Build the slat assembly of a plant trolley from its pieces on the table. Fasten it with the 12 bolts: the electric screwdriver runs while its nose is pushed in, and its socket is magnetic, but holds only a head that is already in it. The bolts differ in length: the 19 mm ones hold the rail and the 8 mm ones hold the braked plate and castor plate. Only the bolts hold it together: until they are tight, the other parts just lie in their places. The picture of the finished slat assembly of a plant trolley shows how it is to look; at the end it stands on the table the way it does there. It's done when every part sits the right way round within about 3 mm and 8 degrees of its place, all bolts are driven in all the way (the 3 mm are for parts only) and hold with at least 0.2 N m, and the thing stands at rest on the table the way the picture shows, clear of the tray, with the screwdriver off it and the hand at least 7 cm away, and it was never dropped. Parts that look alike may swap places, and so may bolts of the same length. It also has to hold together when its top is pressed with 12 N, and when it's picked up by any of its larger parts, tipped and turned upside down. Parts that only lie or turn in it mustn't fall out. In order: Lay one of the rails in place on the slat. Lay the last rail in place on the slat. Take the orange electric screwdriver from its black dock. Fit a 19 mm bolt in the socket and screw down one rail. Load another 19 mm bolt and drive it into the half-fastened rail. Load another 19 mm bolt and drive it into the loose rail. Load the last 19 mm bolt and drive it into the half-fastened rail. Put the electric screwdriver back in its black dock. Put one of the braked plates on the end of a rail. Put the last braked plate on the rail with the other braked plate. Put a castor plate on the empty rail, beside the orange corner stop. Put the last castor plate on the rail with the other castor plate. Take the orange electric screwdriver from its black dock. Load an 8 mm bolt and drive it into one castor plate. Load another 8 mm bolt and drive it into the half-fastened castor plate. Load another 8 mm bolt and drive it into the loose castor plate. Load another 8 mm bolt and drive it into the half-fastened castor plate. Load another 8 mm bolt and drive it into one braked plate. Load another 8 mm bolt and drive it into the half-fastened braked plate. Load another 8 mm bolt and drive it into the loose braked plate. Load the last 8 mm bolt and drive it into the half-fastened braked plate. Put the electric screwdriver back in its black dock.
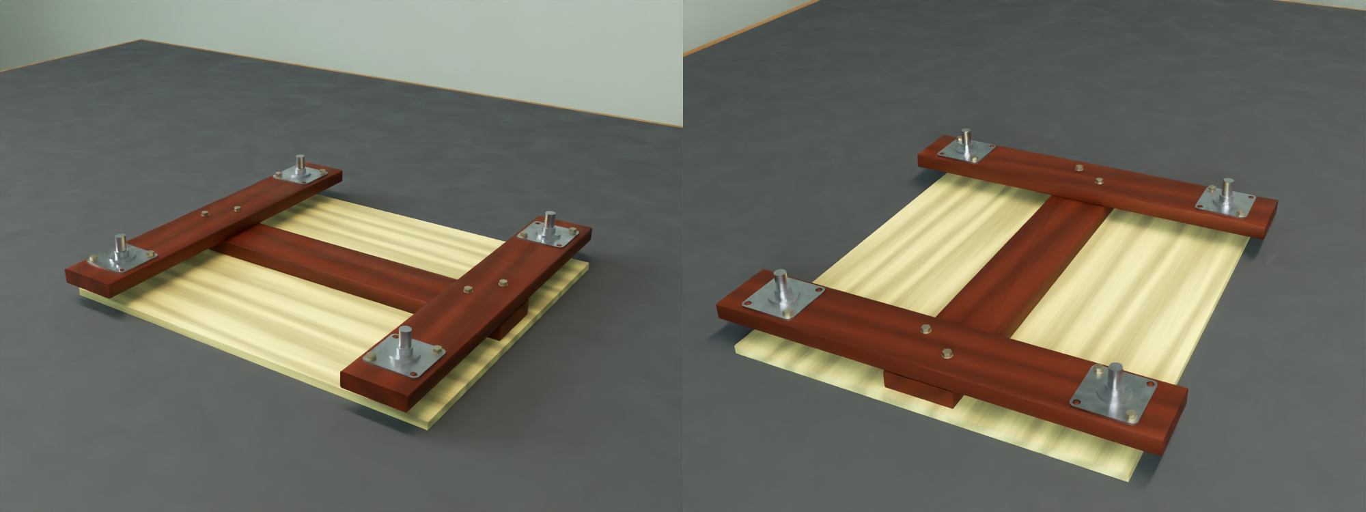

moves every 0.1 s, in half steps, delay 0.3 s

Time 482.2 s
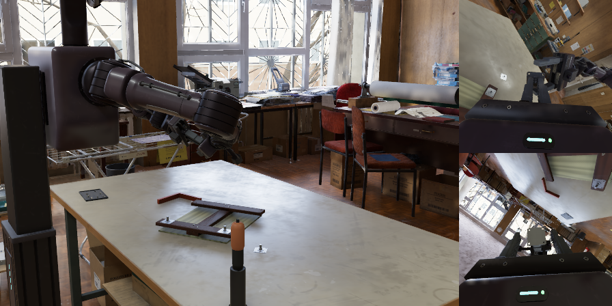C512 R479579663472532591436564458063e490534526 L477578665572530438473430434009e360525732

R506490473 L493562562504488541500
R504496486 L495570569506486545500
L495570573506482545500e539484502
Re502498504 L495570573508480546500
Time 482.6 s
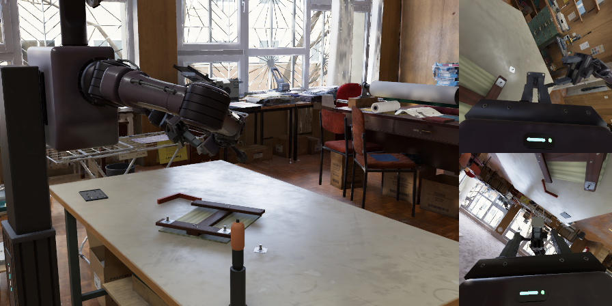C512 R483574650473532591436564458063e484529516 L474584675569542442487428432009e357524732

L493572572509478544500e555490500
Re502508501 L490574573510476543500
L490568573513476542500e563492496
Re502508501 L489568572513474542500
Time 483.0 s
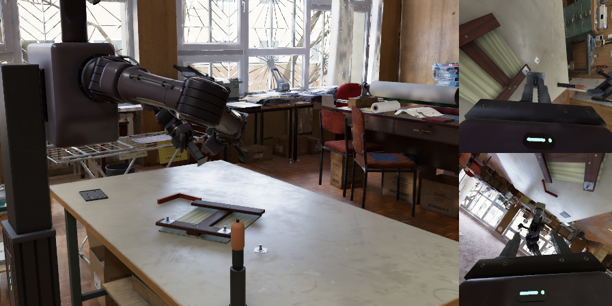C512 R484574649472532591436564458063e484527515 L473600691557567452521432430009e364521732

L494560575515472539500
R498498499 L492566574518472538500
L492570574519472537500
L494564575520470535500
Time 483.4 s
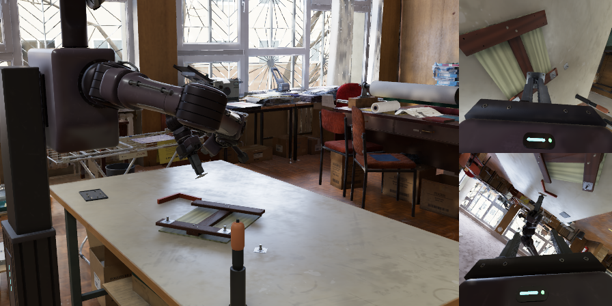C512 R484574649472532591436564458063e483529514 L471616707539586468554450432009e377520731

L490562570520470532500
L492558559518474527500
L492558548516480523500
L496548531512488515500
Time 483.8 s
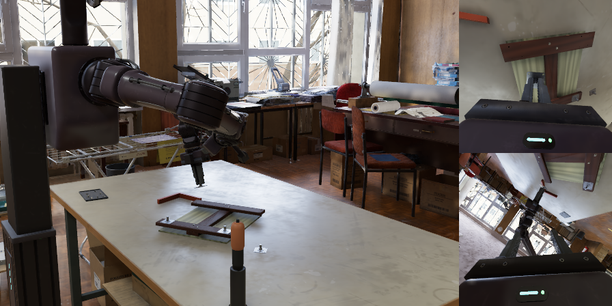C512 R484574649472532591436564458063e483528514 L470631725517598487579478443009e394523726

L498538513506494506500
L497526505
L494516501e507528490
L496506499500500500500
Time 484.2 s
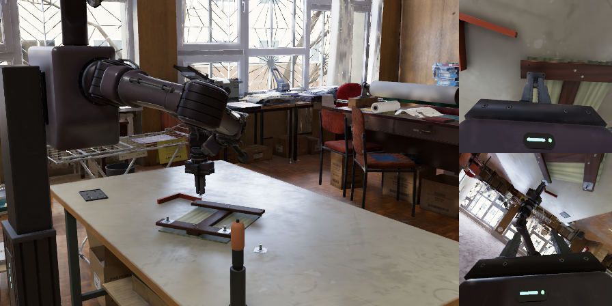C512 R484574649472532591436564458063e483528514 L470643735501600499589499455009e408531717

L496502499
hold
hold
hold
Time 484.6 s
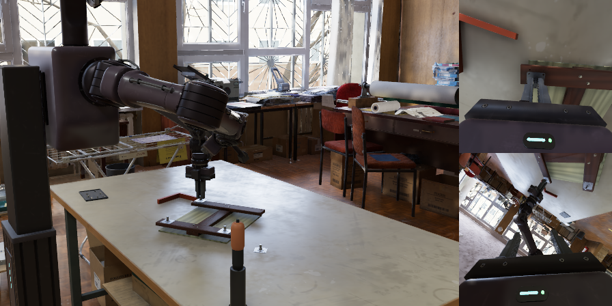C512 R484574649472532591436564458063e483528514 L469648737500600500590500456009e410536715

hold
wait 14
L500498500
L501498503
L501500503
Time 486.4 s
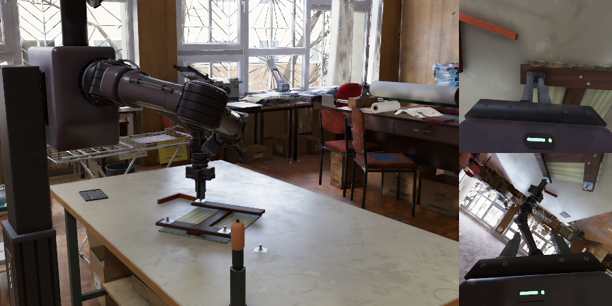C512 R484574649472532591436564458063e483528514 L469648736500600500590500456009e410536715

L501500506
L499502504
L497504501
hold
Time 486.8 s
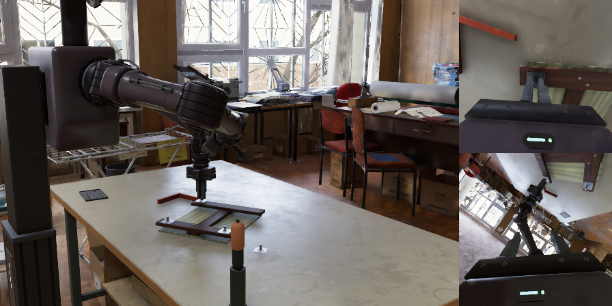C512 R484574649472532591436564458063e483528514 L470648737500600500590500456009e411537714

L497500501
hold
L494500501
hold
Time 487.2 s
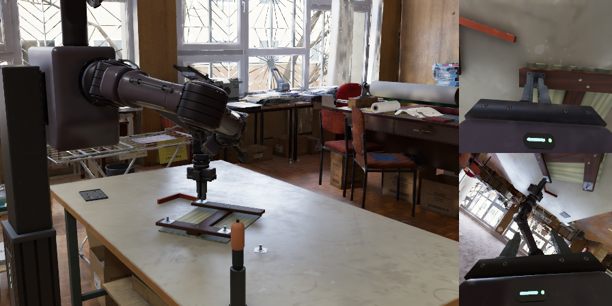C512 R484574649472532591436564458063e483528514 L470649737500600500590500456009e412538713

L492498497
L494498494
L497498493
L499500494
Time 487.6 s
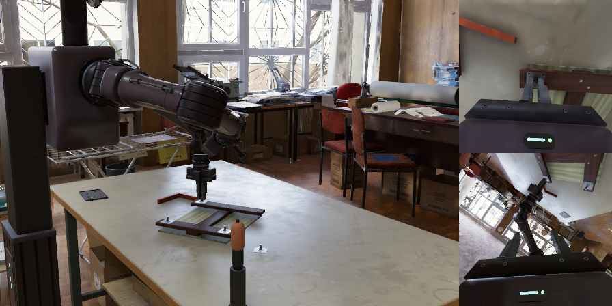C512 R484574649472532591436564458063e483528514 L470649738500600500590500456009e412538713

L502500497500500500500
L501500498
L500500500
L497502501
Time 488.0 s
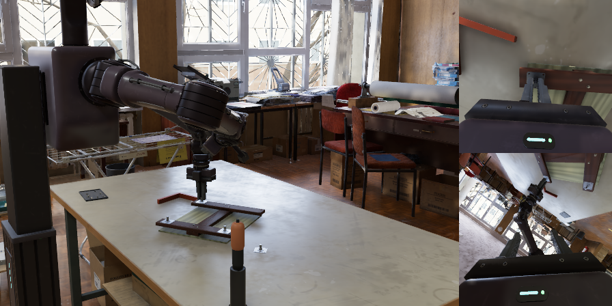C512 R484574649472532591436564458063e483528514 L470649737500600501590500456009e411538713

L496506499
L497504498
L497500498
L497498498
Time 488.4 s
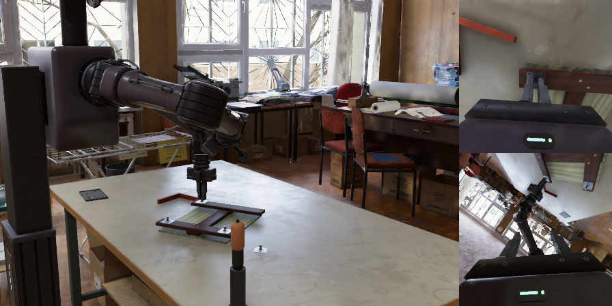C512 R484574649472532591436564458063e483528514 L470649738500600500590500456009e412538712

hold
hold
hold
hold
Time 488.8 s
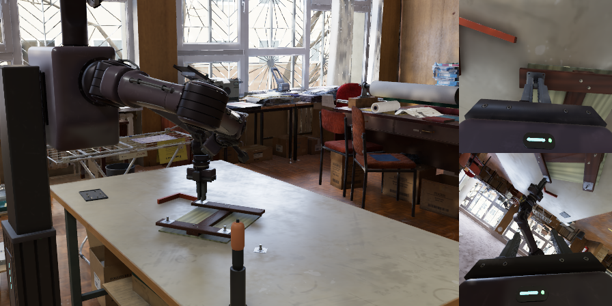C512 R484574649472532591436564458063e483528514 L470650738500600501590500456009e412538713

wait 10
L497498498500500500520
hold
hold
hold
hold
hold
hold
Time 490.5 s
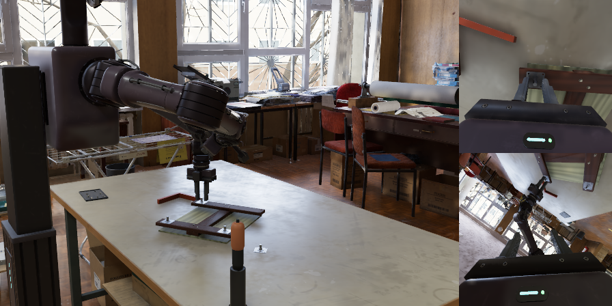C512 R484574649472532591436564458063e483528514 L470650737500600501590500456029e412538713

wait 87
R500502500498500499481 L497496498
R504514498493500496500 L497490498
R512532496487498491500 L498482499
R523554491477496487500 L498468499
R532574488471496483500 L497456501
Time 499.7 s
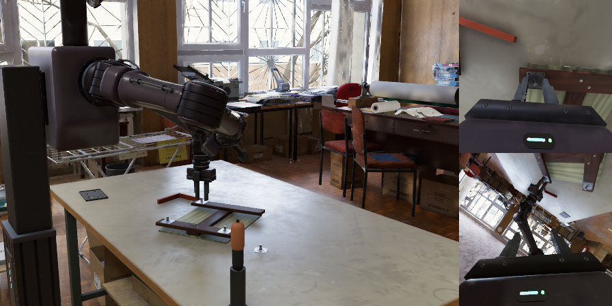C512 R484574649472533590436564457063e483528514 L470650737500600501590500456029e412538713

R542590484464494479500 L497448501
R544596481459494478500e536500555 L498450499
R543598478459494478500 L497462501
R545596479459492478500 L497478498
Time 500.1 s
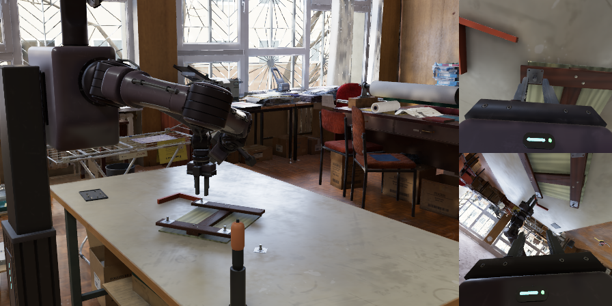C512 R490586647474549583443562446044e486529518 L471643738500600501590500456029e410534715

R546596480458492480500 L497490498
R547594483458492480500
R545592482457490481500e530506596
R543590478457490481500
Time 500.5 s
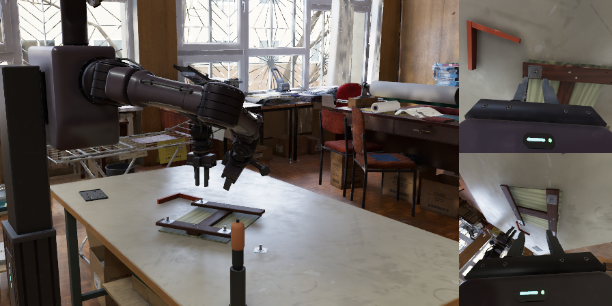C512 R500608643480575563457551426044e493530530 L471635738500600501590500456029e408528718

R546592478457490481500
R544590476459490482500
R540580479464490486500
R535564483469492489500
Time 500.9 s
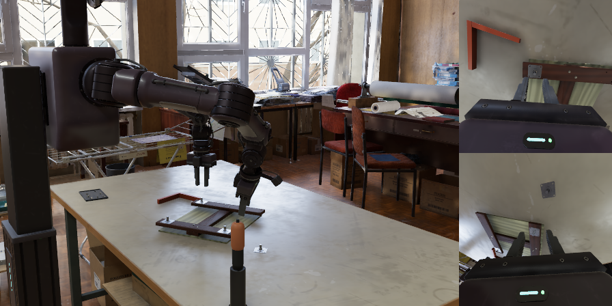C512 R511630639489593534469529410044e500532550 L471635738500600501590500456029e407528718

R524542489479494491500
R513522494487498494500
hold
hold
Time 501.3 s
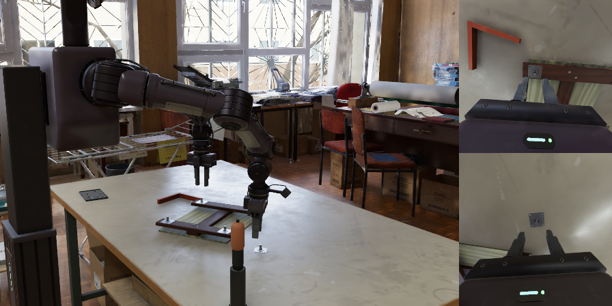C512 R521648634497600506478505403044e499538572 L471635738500600501590500456029e407528718

hold
hold
R498500499
hold
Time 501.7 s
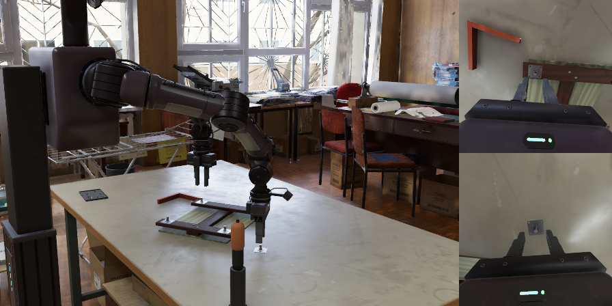C512 R523651634500600500479500402044e498539577 L471635738500600501590500456029e407528718

hold
hold
hold
hold
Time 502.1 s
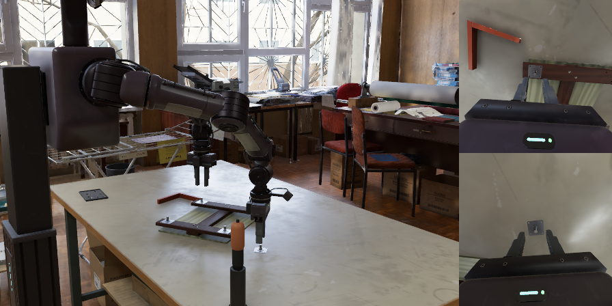C512 R523651634500600500479500402044e498539577 L471635738500600501590500456029e407528718

hold
hold
hold
hold
L497498498
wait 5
R498506499500498500500
R498514499
R497520498
R499522497
R499518497
R498510499
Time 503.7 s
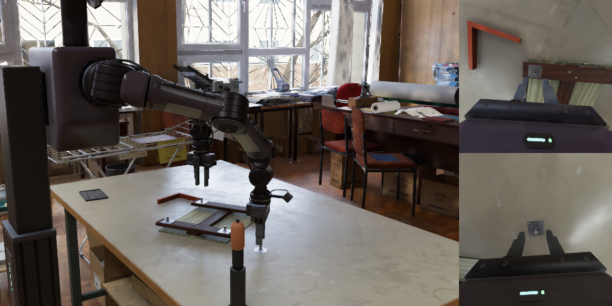C512 R523653634500600500480500402044e497540578 L471635738500600501590500456029e407528718

hold
hold
hold
hold
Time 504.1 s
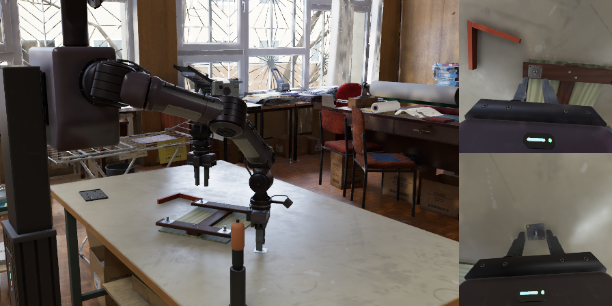C512 R523657634500600500480500402044e496543580 L471635738500600501590500456029e407528718

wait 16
R498500499501500498460
R498500499501500498460
R499498497500500500460
R499496497500500500461
hold
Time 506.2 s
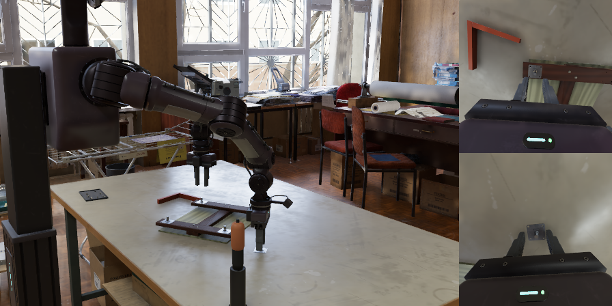C512 R523657634500600500480500402044e496543579 L471635738500600501590500456029e407528718

hold
hold
hold
hold
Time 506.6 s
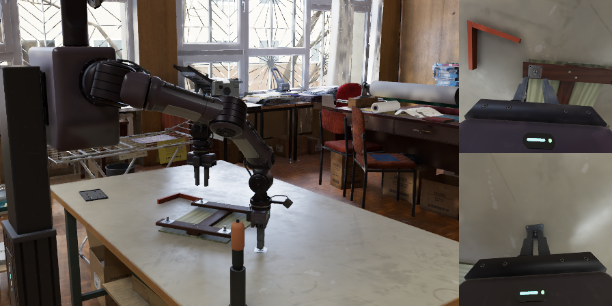C512 R523657634500600500480500402009e496543579 L471635738500600501590500456029e407528718

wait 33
R497496498
R498492496
R499480497
R497468501e504480505
R497450501
R498432499
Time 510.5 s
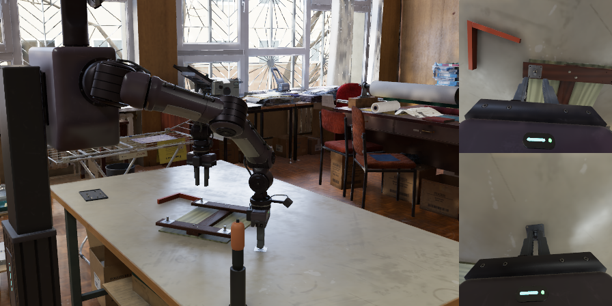C512 R523656634500600500480500402009e497543579 L471635738500600501590500456029e407528718

R499428497
R499432497
R498448496
R497464498
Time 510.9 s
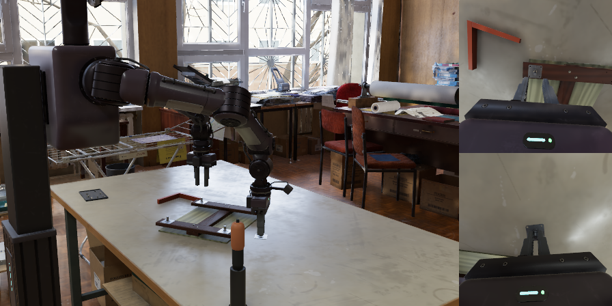C512 R523644634501600501480501402009e499536575 L471635738500600500590500456029e408528718

R497480498
hold
R498496499
hold
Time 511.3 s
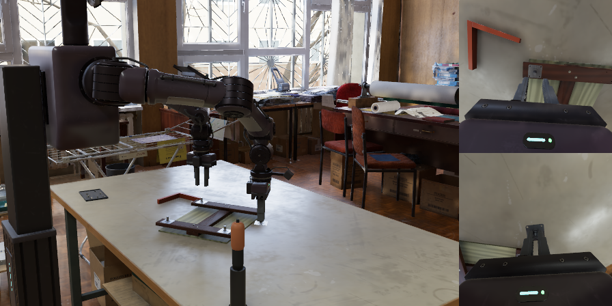C512 R523634634500600500480501402009e500529572 L471635738500600501590500456029e408528718

hold
hold
B500501502
B502506510
B503513524
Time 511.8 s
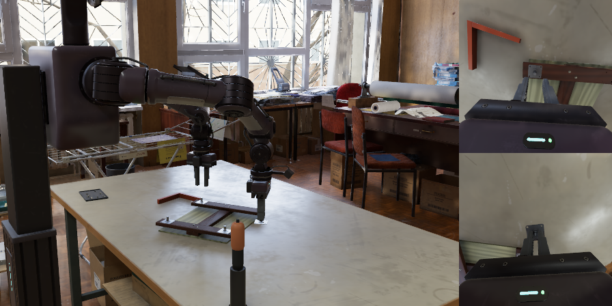C512 R523633634500600500480500402009e501529572 L471635738500600501590500456029e408528718

B505520537
B506526549
B507532558
B508536565
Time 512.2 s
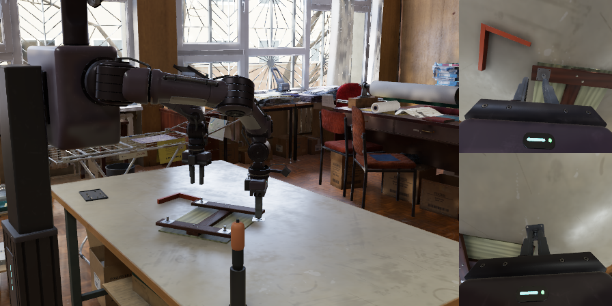C512 R522634640500600501483501401009e501529578 L466634742500600501591501459029e403528721

B508538570
B508538572
B508538571
B508536567
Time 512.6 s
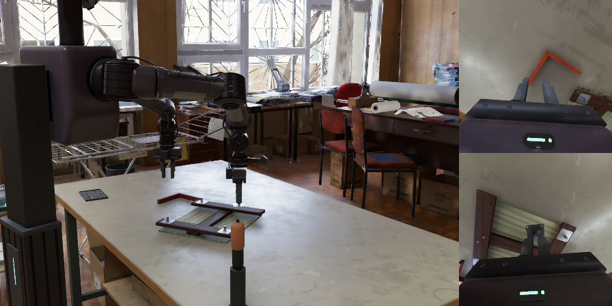C512 R504633684500600500504500400009e497529613 L428635773500600500598500479029e375528736

B507533561
B506529553
B505523542
B504516530
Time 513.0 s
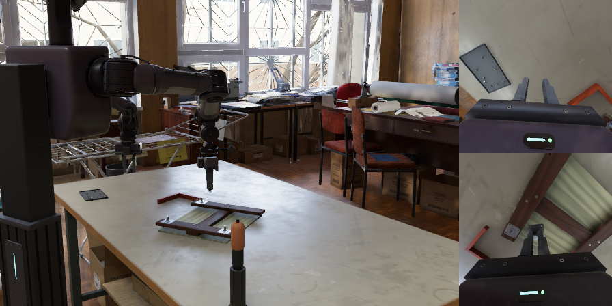C512 R476633724500600500525500403009e485529653 L383635794500600500600500500029e339528748

B502508516
hold
hold
hold
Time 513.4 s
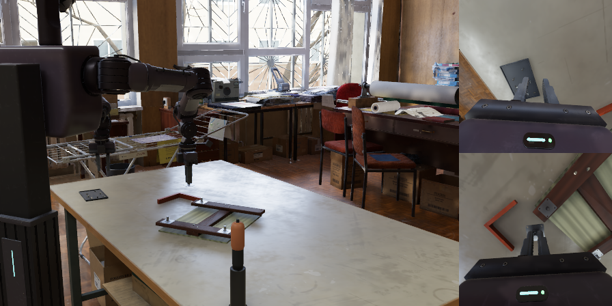C512 R456633743501600500536500407009e472529677 L356635802500600500599500512029e315528751

hold
R494498501
hold
hold
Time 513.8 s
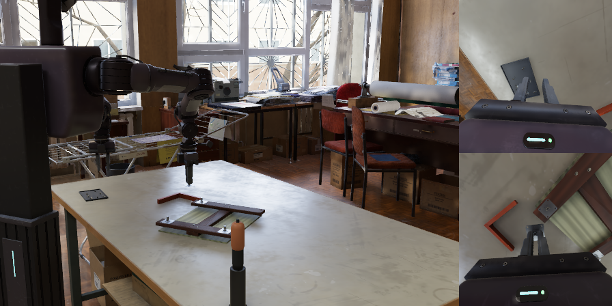C512 R458633743500600501536501407009e472529678 L357635801500600501599500512029e314528751

hold
hold
hold
hold
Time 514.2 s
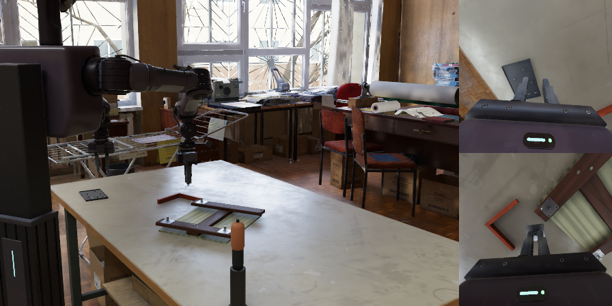C512 R457633743500600500536500407009e472529678 L356635802500600500599500512029e314528751

hold
R508500494500504500500
R519500487500508500500
R539502479500514500500
R557504471500520500500
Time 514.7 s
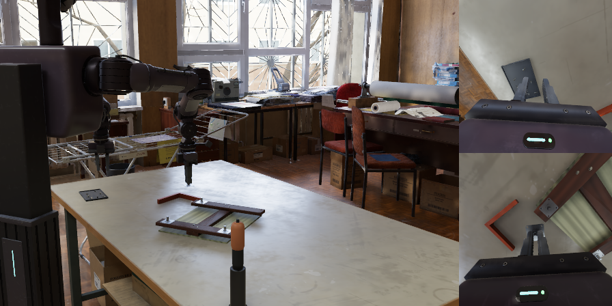C512 R457633743500600500536500407009e472529678 L356635802500600500599500512029e314528751

R571508462500526500500
R578512459500530500500
R581512460500532500500
R581508460500532500500
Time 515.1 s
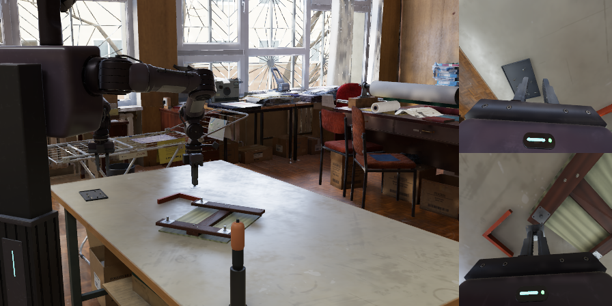C512 R465634739500600500526500403009e475529674 L356635802500600500599500512029e314528751

R581508460500530500500
R581510460502532499500
R583508459502532499500
R585506456500530500500e503504492
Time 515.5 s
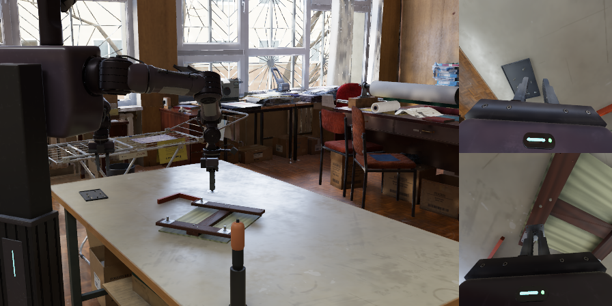C512 R484637731500600500502500400009e480531665 L356635802500600501599500512029e314528751

R584506457500530500500
R579508461499530498500
R564514467499526498500
R549518476500520500500
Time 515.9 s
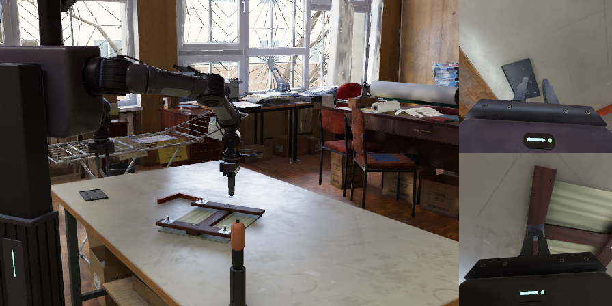C512 R503640722500600500478500402009e483532659 L356635801500600501599500512029e314528751

R528522485500512500500
R511524491499506498500
R502516495
R497508497
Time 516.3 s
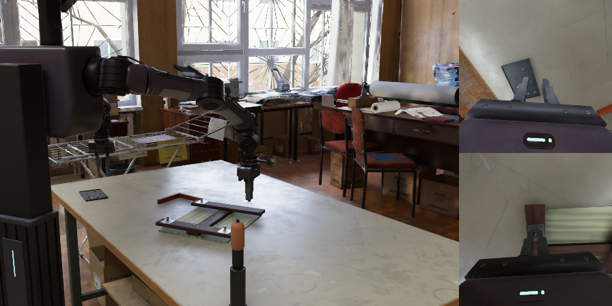C512 R517642715500600500461500408009e481536660 L357635801500600501599500512029e314528751

R497502497502500499500
hold
hold
hold
